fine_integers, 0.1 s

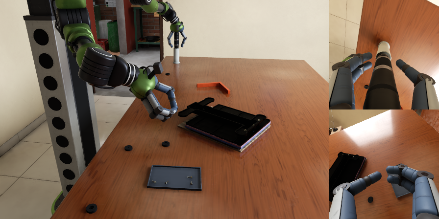R 441 -410 191, 75 -2 -66, -17 -97 -15, 10, tips 0 -14 130, 12 13 131, -12 13 131. L 265 754 123, 0 -2 -100, 97 26 -1, 53, tips 0 36 145, 12 -34 146, -12 -35 146. Base. Camera 546 -1067 511, -18 89 -42, 98 19 -2
44060,-41017,19066,-27824,3338,-12554,957,0,-1394,12960,1151,1271,13070,-1151,1275,13089,26512,75422,12288,19054,24806,-291,5286,0,3553,14544,1152,-3430,14602,-1151,-3456,14607,0,0,0

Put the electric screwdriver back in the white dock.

44060,-41000,19077,-27811,3344,-12542,929,0,-1312,12953,1151,1280,13062,-1151,1217,13081,26524,75383,12269,19038,24816,-312,5979,0,3994,14543,1152,-3891,14668,-1152,-3889,14704,1,-8,0
